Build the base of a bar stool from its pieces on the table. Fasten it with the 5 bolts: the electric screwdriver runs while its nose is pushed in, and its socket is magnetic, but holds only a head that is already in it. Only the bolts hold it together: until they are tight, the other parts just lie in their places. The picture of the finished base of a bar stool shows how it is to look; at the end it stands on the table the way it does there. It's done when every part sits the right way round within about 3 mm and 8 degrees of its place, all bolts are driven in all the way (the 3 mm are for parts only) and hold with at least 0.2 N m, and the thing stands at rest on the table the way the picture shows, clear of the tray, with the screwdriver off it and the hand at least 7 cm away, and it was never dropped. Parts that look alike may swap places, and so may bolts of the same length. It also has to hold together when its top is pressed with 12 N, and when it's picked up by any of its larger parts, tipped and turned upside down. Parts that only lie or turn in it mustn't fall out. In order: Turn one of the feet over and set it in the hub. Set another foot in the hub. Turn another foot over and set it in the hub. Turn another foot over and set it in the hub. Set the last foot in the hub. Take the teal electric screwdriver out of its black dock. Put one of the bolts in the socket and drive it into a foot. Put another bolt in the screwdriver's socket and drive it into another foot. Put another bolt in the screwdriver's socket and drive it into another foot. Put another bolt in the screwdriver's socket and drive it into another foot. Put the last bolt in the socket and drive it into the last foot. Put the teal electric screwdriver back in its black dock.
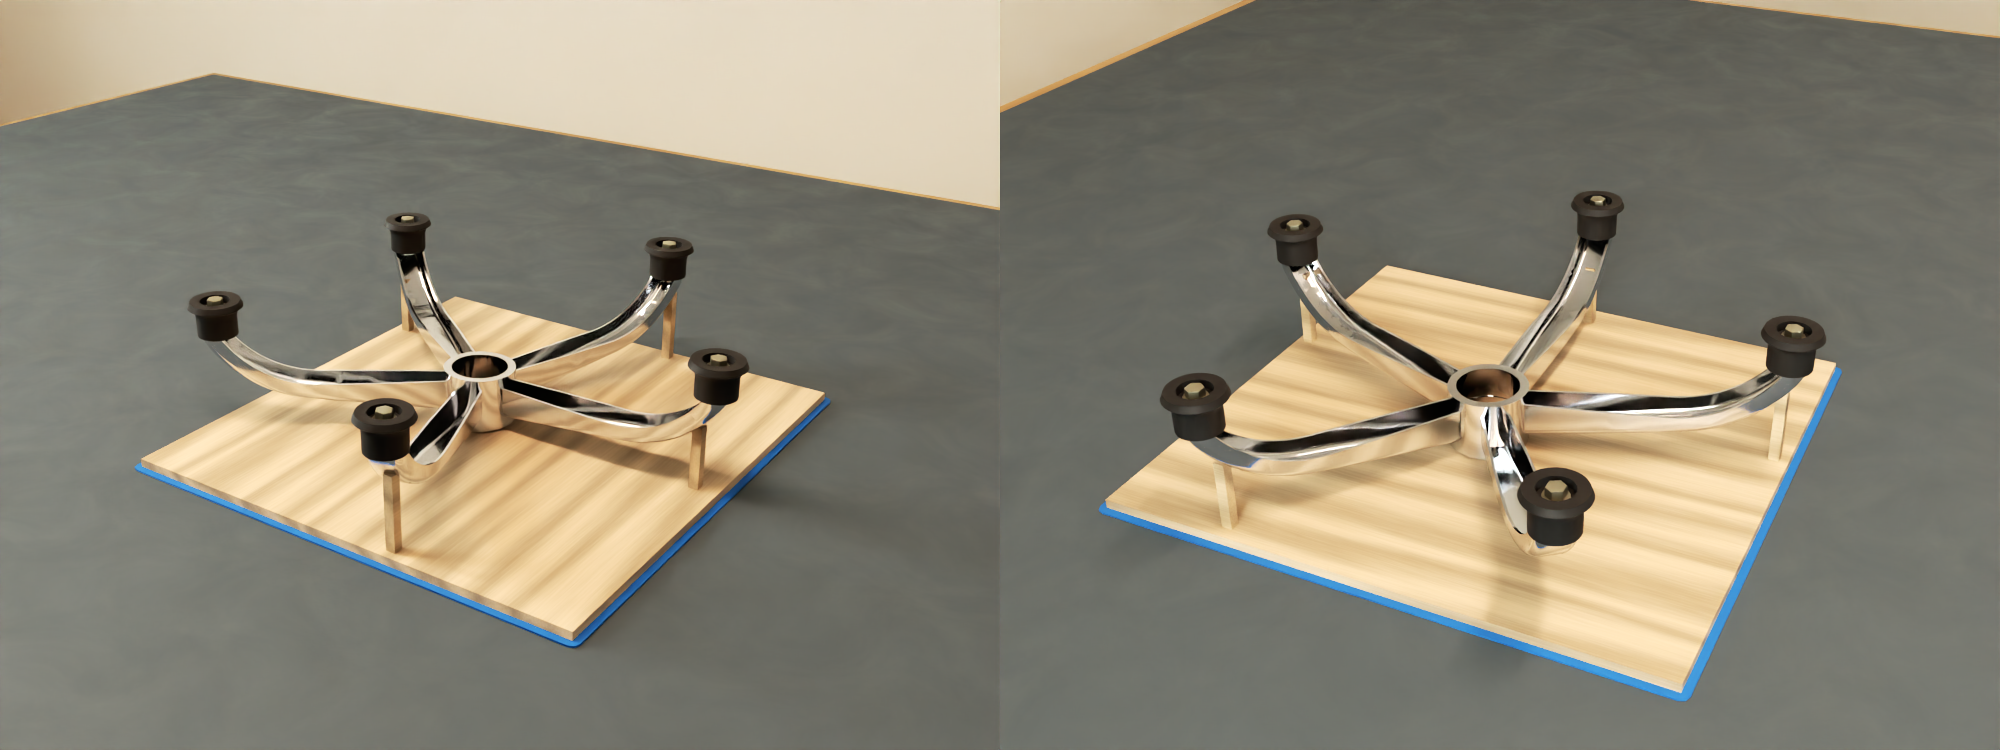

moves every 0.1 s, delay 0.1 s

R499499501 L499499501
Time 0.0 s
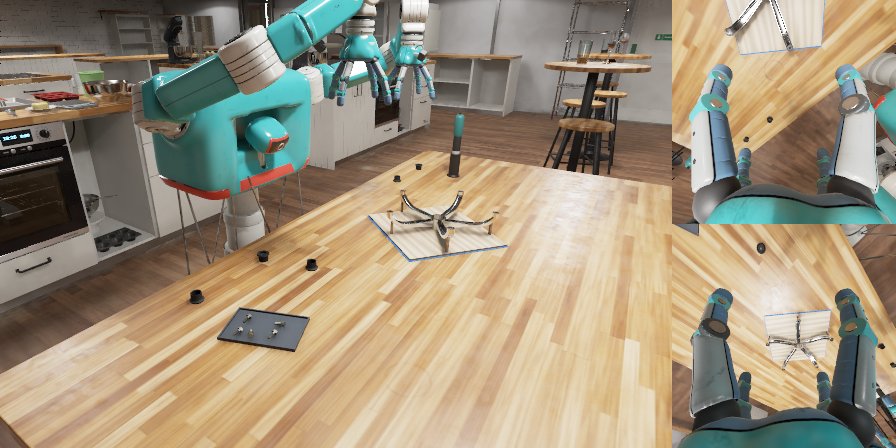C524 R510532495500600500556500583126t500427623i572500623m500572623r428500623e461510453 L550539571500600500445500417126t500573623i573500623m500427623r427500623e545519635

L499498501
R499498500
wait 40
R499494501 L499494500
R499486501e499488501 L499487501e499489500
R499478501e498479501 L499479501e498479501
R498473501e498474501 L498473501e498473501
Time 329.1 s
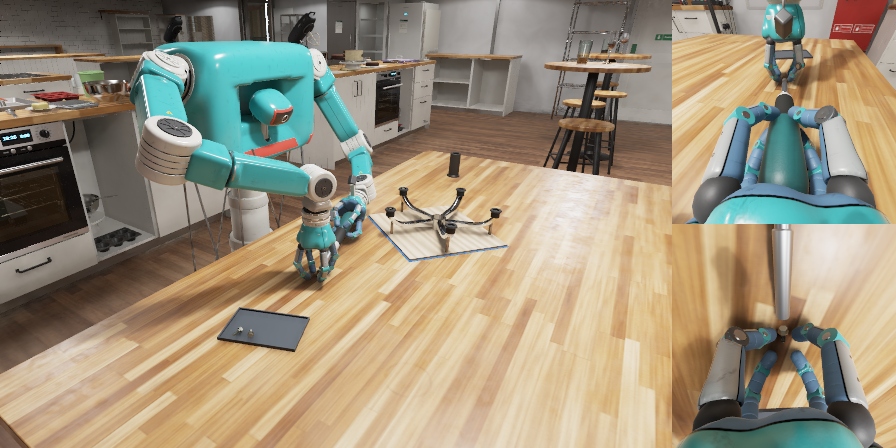C524 R487624459499600500545500411027t500480623i521500623m500520623r479500623e426545429 L502616504469519407428431509025t500516623i515500622m500478622r477500622e515592625

Lt499482490i476497485m496533478r532497479
Lt499482490i476497485m496533478r532497479
R499499501 Lt499482490i476497485m496533478r532497479
R498499501t500506500i494500500m500495500r506500500 Lt499482490i476497485m496533478r532497479
Rt500510500i490500500r510500500 Lt499482490i476497485m496533478r532497479
Rt500505500i493500500m500495500 Lt499482490i476497485m496533478r532497479
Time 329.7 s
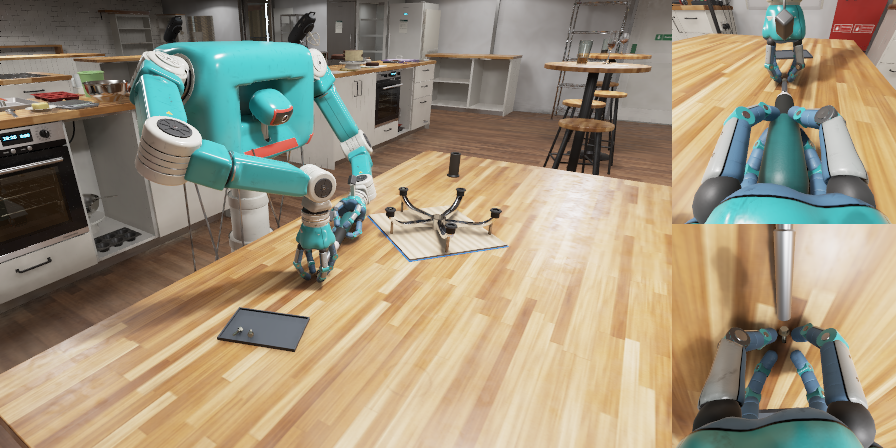C524 R487624460499600500545500411023t500482623i519500623m500519623r481500623e426545429 L502616504469519407428431509025t500516623i515500622m500478622r477500622e515592625

Rt500505500i495500500m500495500r505500500 Lt499482490i476497485m496533478r533497479
Ri496500500m500495500r503500500 Lt499482490i476497485m496533478r532497479
Rt500501499i498500499m500498499r502500499 Lt499482490i476497485m496533478r532497479
Rt500504498i493500497m500494497r507500497 Lt499482490i476497485m496533478r532497479
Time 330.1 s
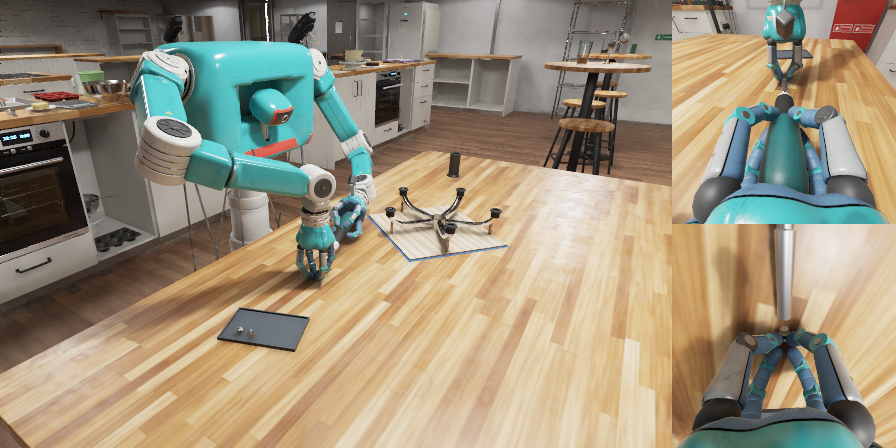C524 R487624460499600500545500411011t500489623i512500623m500513623r488500623e426545429 L502616504469519407428431509025t500516623i515500622m500478622r477500622e515592625

Rt500504498m500494497 Lt499482490i476497485m496533478r532497479
Lt499482490i476497485m496533478r532497479
Lt499482490i476497485m496533478r532497479
Rm500498499 Lt499482490i476497485m496533478r532497479
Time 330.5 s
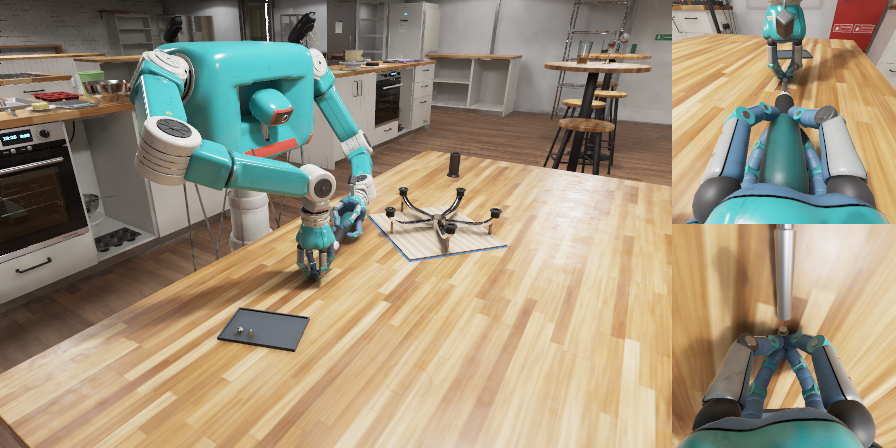C524 R487624460499600500545500411005t500491622i508500621m500509621r493500621e426545429 L502616504469519407428431509025t500516623i515500622m500478622r477500622e515592625

Lt499482490i476497485m496533478r532497479
Lt499482490i476497485m496533478r532497479
Lt499482490i476497485m496533478r532497479
Lt499482490i476497485m496533478r532497479
Lt499482490i477497485m496533478r532497479
Lt499483489i477497485m496533477r532497478
Lt499483489i477497485m496533477r533497478
Lt499483489i477497485m496533477r532497479
Lt499483490i477497485m496533478r532497479
Lt499483490i477496485m496533478r532497479
Lt499483490i477496485m496533478r532497479
